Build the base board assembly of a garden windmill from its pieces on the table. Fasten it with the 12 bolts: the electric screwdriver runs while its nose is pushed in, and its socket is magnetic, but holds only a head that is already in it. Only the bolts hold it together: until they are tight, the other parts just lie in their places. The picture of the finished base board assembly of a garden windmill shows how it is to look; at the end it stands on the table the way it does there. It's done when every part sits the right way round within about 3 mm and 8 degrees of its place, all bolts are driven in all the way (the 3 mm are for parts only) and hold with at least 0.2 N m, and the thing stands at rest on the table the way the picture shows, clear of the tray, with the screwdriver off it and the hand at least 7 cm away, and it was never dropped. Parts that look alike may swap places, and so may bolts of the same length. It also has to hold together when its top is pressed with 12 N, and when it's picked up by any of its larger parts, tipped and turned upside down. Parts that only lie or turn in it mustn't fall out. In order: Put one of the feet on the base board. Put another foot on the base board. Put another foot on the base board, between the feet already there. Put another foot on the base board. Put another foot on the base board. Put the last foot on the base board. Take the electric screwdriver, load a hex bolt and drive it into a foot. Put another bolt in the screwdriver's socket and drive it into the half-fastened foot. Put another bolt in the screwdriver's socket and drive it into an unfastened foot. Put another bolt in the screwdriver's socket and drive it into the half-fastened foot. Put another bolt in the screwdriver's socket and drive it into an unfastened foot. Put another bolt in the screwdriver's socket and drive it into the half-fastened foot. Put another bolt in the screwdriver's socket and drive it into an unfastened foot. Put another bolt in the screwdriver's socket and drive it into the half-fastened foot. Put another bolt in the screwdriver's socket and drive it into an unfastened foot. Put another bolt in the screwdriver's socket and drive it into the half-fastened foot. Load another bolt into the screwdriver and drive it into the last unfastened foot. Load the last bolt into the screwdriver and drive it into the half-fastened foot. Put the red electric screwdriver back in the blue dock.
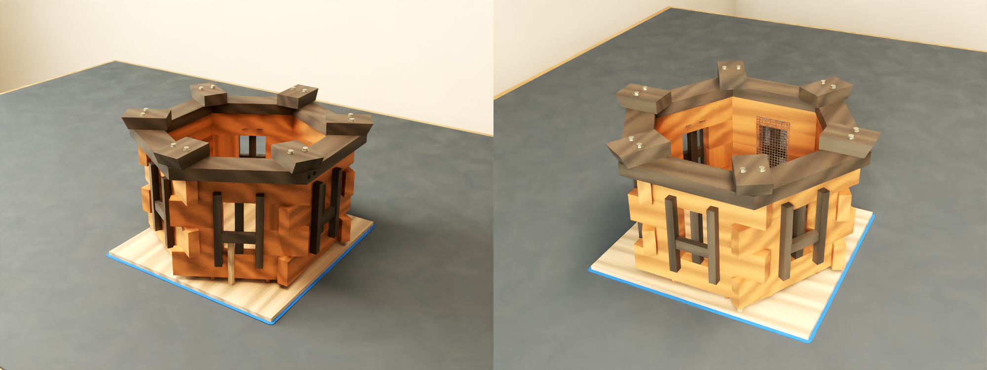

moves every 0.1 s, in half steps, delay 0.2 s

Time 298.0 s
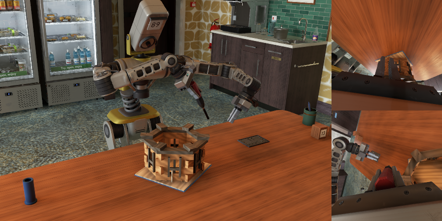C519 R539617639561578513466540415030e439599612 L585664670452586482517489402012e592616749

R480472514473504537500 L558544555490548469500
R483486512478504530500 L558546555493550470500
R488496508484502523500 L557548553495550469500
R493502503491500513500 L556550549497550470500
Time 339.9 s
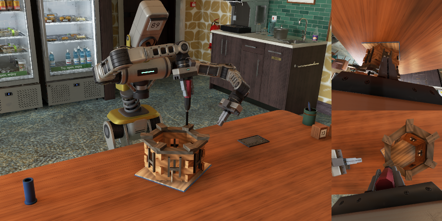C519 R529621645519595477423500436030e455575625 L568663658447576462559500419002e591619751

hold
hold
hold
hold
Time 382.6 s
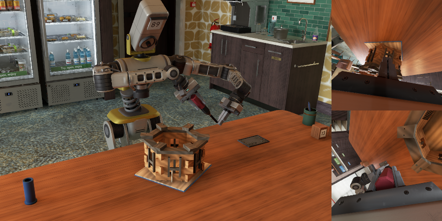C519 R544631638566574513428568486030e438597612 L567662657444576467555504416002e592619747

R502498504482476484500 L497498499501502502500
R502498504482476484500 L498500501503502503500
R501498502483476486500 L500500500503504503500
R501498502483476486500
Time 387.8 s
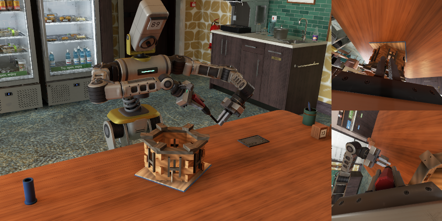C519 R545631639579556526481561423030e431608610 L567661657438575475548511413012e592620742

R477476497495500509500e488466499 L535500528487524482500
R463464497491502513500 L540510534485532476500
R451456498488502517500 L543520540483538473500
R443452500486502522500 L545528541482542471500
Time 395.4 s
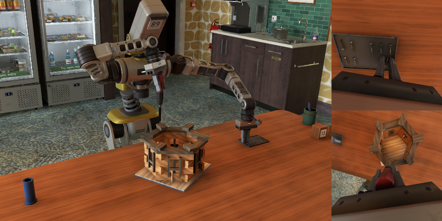C519 R497614644525596485448500415030e421572618 L611703695500600500406500466012e589621759

R502498499500516500500
R501498502500516500500e504486509
R498498501500514500500
R496498500500514500500
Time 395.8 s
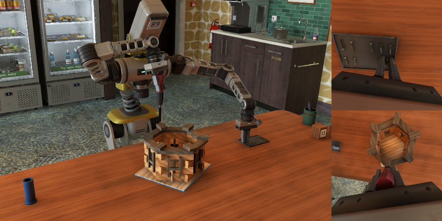C519 R497615644523596482437500422030e422571619 L611703695500600500406500466012e589621759

R497500497500516500500
R499500498500516500500
R500500500500516500500
R500502500500512500500
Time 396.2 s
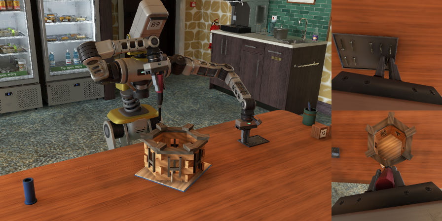C519 R496615643521595479429500430030e422569620 L611703695500600500406500466012e589621759

R502500499500506500500
hold
hold
hold
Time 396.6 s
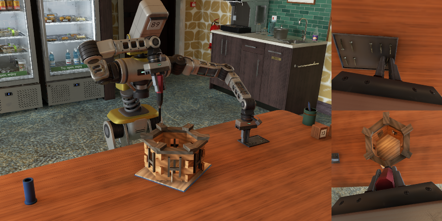C519 R497615643519596477423500437030e423568621 L611703695500600500406500466012e589621759

hold
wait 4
L500504500500502500488
R500506500
R500514500 L498504501500500500500
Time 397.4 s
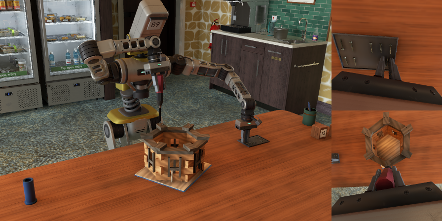C519 R497615643519596477423500437030e423568621 L611703695500600500406500466012e589621759

R500514500
R500510500
R500508500
R500506500
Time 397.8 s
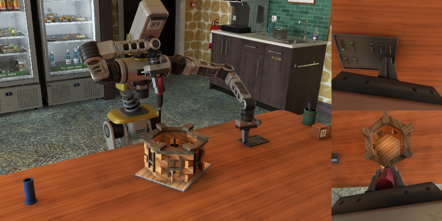C519 R497618643519596478423501437030e423569620 L611703695500600500406500466001e589621759

R500510500
R500516500
R500514500
hold
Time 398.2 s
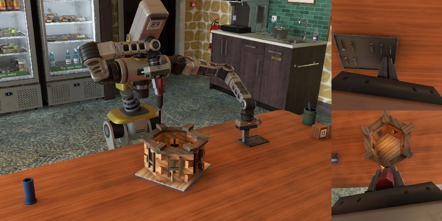C519 R496619643519595477423501437030e423569620 L611703695500600500406500466002e589621759

hold
hold
hold
hold
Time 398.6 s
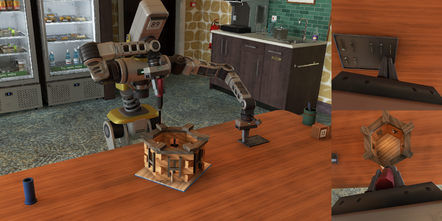C519 R496620643519595477423501437030e424570620 L611703695500600500406500466002e589621759

L497502499
L497498499
L499492498
L499480498498496501500
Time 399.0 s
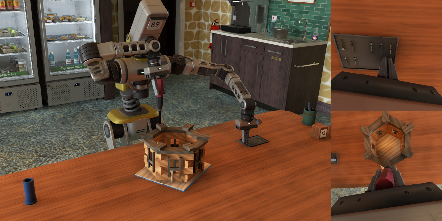C519 R496620643519595477423500437030e424570620 L611703695500600500406500466002e589621759

L494470496499492503500
L488462488496482506500
R500510500 L480460481494470511500
L470460474494460516500
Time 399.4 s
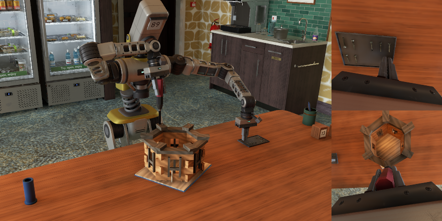C519 R496620643519595477423500437030e424570620 L610699695499600499407499464002e589620760

L464460466493452519500e503488497
L459462464494448520500
L458464462495446522500
L457466460496446526500
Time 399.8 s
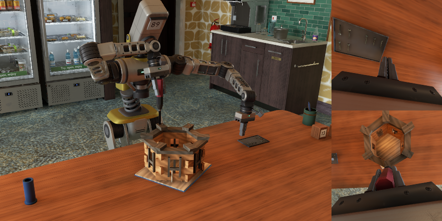C519 R496620643519595477423500437030e424570620 L604690689489599493422487438002e590618760

L455466459499448527500
L455466459501448526500
L456468461502448528500
L455470459504450529500
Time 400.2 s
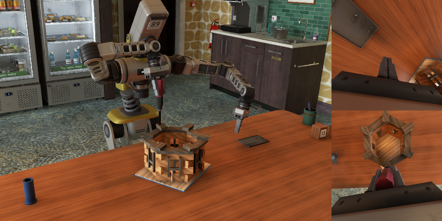C519 R496620643519595477423500437030e424570620 L595682681476596484457475413002e590617759

L455470459505450531500
R500510500 L455468459508450532500
L455468459508452532500
L455470459509454533500e504498485
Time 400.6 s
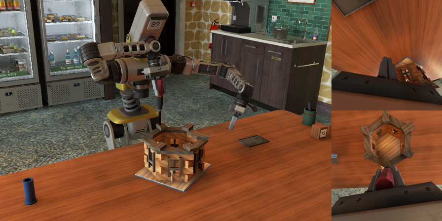C519 R496620643519595477423500437030e424570620 L584675672464590475499473404002e591618756

Re501500502 L455470459511454534500
L461470463512460532500
L467476471511466528500
R502510499 L477484478507476521500
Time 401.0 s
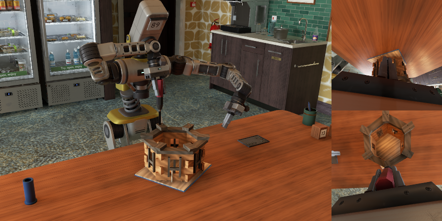C519 R496620643519595477423500437030e424570620 L574668663453582466539485409002e591618753

L484488485504484514500
hold
L499498498501498502500
L500500500
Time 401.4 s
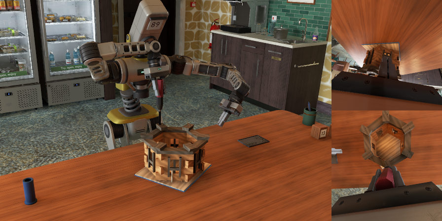C519 R497620643519596477423500437030e424569620 L568663658447576462558499418002e591618751

R500508500
hold
R500510500
hold
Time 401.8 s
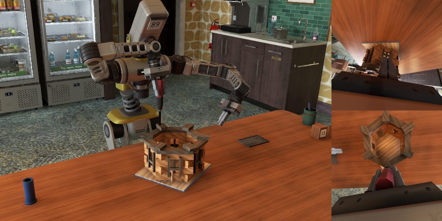C519 R497620643519595477423500437030e424569620 L568663658447575461559500419002e591618751

hold
hold
hold
hold
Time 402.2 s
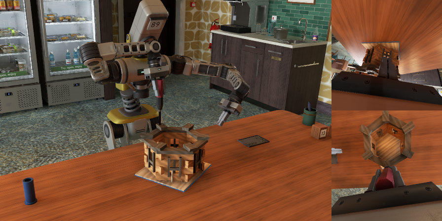C519 R497621643519595477423500437030e424569620 L568663658447575461559500419002e591618751

hold
hold
hold
hold
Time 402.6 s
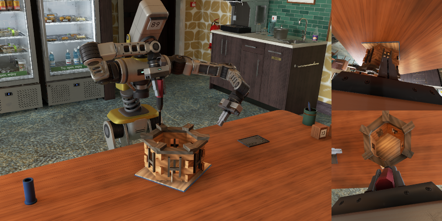C519 R497621643519595477423500437030e424569620 L568663658447575461559500419002e591618751

hold
R500510500
hold
hold
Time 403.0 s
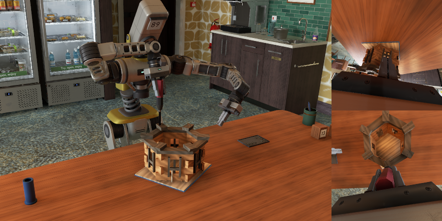C519 R497621643519595477423500437030e424569620 L568663658447575461559500419002e591618751

hold
hold
hold
hold
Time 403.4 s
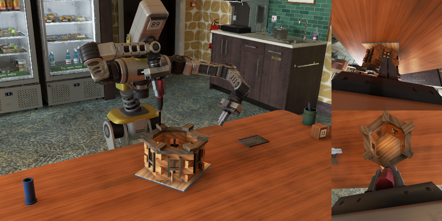C519 R497621643519595477423500437030e424570620 L568663658447575461559500419002e591618751

hold
R500510500
hold
hold
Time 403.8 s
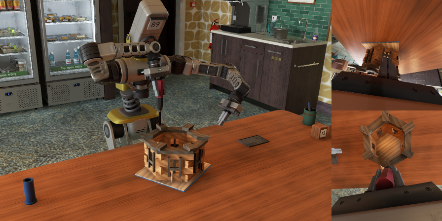C519 R497621643519595477423500437030e424570620 L568663658447575461559500419002e591618751

hold
hold
hold
hold
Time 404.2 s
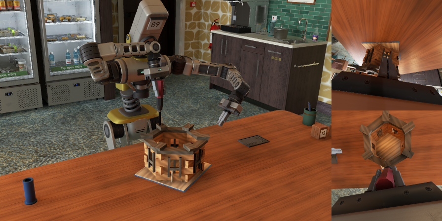C519 R497621643519595477423500437030e424570620 L568663658447575461558500419002e591618751

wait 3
R500506500
R500502500
R502494499
R504486498502500499500
R512478497505502496500
R522466496507504490500
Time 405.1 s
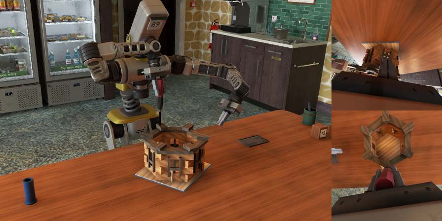C519 R497620643519596477423500437030e424569620 L568663658447575461559500419002e591618751

R534470493510508484500
R547480487517510479500
R557490485520510476500
R561498485521510475500e506522489
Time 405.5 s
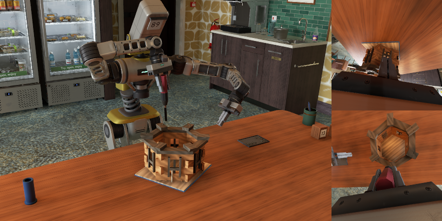C519 R503614642526595483420512441030e424570620 L568663658447575461559500419002e591618751

R564506486521512475500
R567514487521512475500
R567520489523510474500
R566526490524510476500
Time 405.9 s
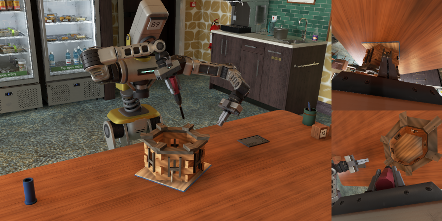C519 R517615638543590495420536451030e425575617 L568663658447575461559500419002e591618751

R565532492524510476500
R566536496525510478500
R563538502522508481500
R553538506517506484500
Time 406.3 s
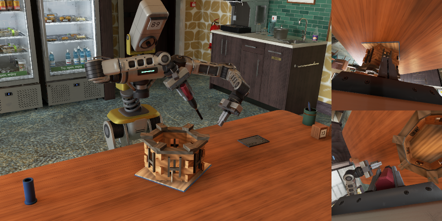C519 R531622636559580507426558466030e429585614 L568663658447575461559500419002e591618751

R539532508510504489500
R527524510506502493500
R518514510e514504502
R508508507502500499500
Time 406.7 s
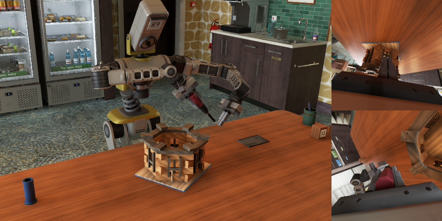C519 R542629637567573513431568476030e435593612 L568663658447575461559500419002e591618751

R503502503
L500498500
hold
hold
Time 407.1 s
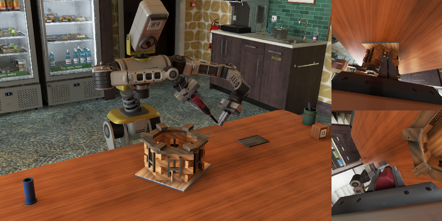C519 R544631638568572513431569477030e437594612 L568663658447575461558500419002e591618751

R498498501
hold
hold
R500498500502500499500
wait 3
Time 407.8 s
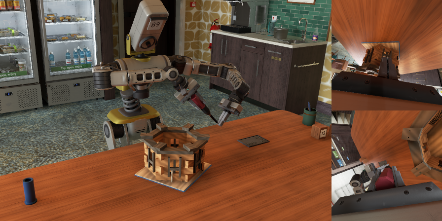C519 R544631638568572514431569477030e437594612 L568663658447575461559500419002e591618751

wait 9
L497500499
L497498497
L497496497
L497496497
R498498501506510504500 L497496497
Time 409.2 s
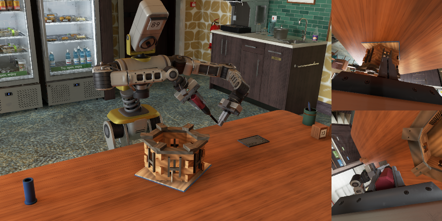C519 R544631638568572514431569477030e437594612 L568663657447575461559500419002e591618750

R498500501516520510500 L498498496497498499500
R498500501519522513500 L497498497
R498500501519522513500 L496500500497498499500
R498500501519522513500 L496498502497496499500
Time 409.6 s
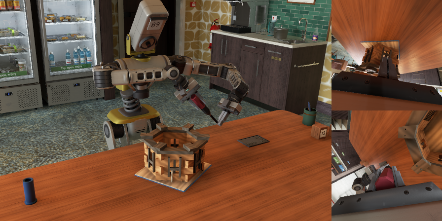C519 R544632638565575513426566489030e438593613 L567662657448575460559499419002e591618750

R499500503518522511500 L499496503497496499500
R499500503518524511500 L500496500497498499500
R498502501517522512500 L501496497497498499500
R500502500503506503500
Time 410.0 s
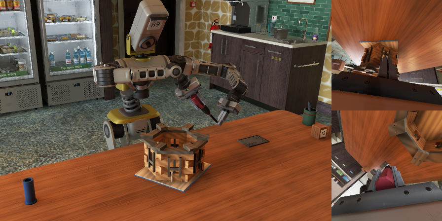C519 R543632638560579513420559512030e440592614 L567662657450575458561497421002e591618752

R503500501490486492500 L499498498500502500500
R503500501483478488500 L497500499501504502500
R503498501483476486500 L497498499502504504500
R503498501482476484500
